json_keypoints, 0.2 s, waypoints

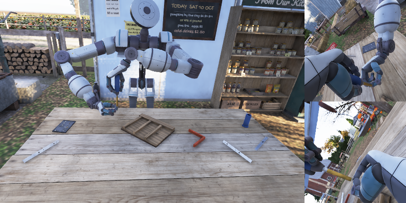R 609 -190 162, 18 98 8, 98 -17 -12, 0, tips 24 50 133, 28 65 135, 9 55 82. L 607 -196 305, 11 10 -99, -22 97 7, 22, tips 22 -30 153, 34 -73 154, 10 -72 155. Base. Camera 1712 -74 750, -90 10 -43, 8 100 5
{"right": {"points": [588.0, -307.7, 152.5, 599.2, -188.3, 163.4, 618.8, -191.6, 161.1], "thumb": [24.1, 49.9, 133.1], "index": [27.8, 65.0, 135.1], "middle": [9.0, 55.3, 81.6]}, "left": {"points": [593.3, -207.9, 423.5, 602.5, -175.5, 306.4, 611.5, -216.2, 303.3], "thumb": [22.2, -30.3, 153.1], "index": [34.3, -73.3, 153.8], "middle": [9.8, -71.8, 154.6]}, "base": [0.0, 0.0, 0.000]}

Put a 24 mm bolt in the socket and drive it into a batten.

{"right": {"points": [587.7, -307.7, 152.5, 598.9, -188.3, 163.5, 618.5, -191.6, 161.1], "thumb": [24.9, 52.8, 131.3], "index": [27.8, 63.0, 135.0], "middle": [9.0, 54.9, 81.9]}, "left": {"points": [592.3, -208.3, 422.4, 603.1, -183.0, 304.8, 609.0, -209.3, 302.8], "thumb": [24.0, -55.8, 146.0], "index": [31.4, -59.5, 148.3], "middle": [8.6, -60.6, 149.6]}}
